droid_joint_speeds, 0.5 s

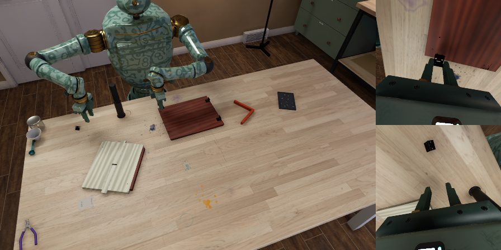R joints 109 75 -98 117 -123 105 130, 449 -365 106, 0 0 -100, -86 50 0, 36. L joints 86 15 -79 103 118 -124 41, 451 9 70, -1 0 -100, 100 4 -1, 23. Torso joints 211. Base. Camera 1463 -157 1030, -64 20 -74, 32 95 -1

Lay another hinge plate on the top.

[0.00, 0.00, 0.00, 0.00, 0.00, 0.00, 0.00, 0.67, -0.05, -0.05, -0.03, -0.05, -0.09, 0.01, -0.04, 1.00, 0.000, 0.000, 0.000, 0.000]
